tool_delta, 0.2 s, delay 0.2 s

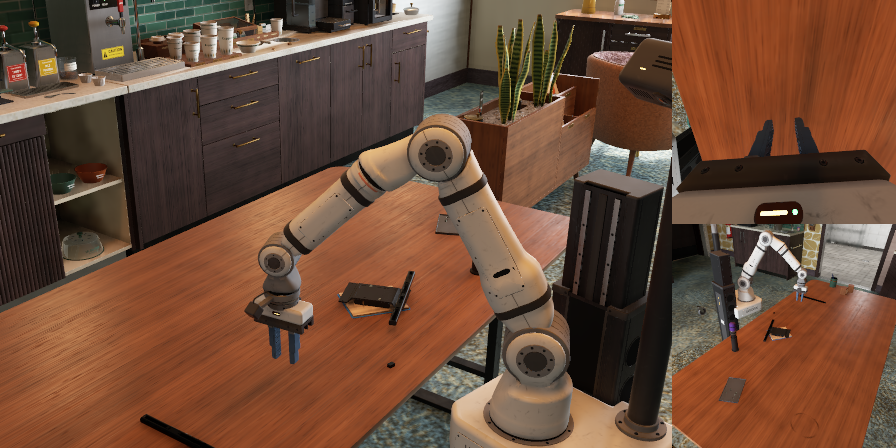R -103 843 1334, 1 100 2, -88 0 48, 30. Base. Camera 930, 0 39 92, 100 0 0

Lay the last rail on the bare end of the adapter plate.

R551508487503491540500 B500500500
